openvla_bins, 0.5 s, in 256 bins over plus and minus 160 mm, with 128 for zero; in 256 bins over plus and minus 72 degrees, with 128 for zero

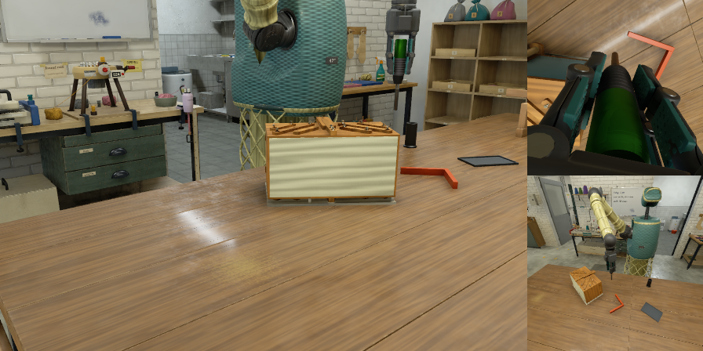R 365 -293 1248, 1 96 30, 99 4 -14, 30. Base. Camera 387, -1 -96 -29

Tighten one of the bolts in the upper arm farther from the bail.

112 134 90 128 145 133 2 128 128 128
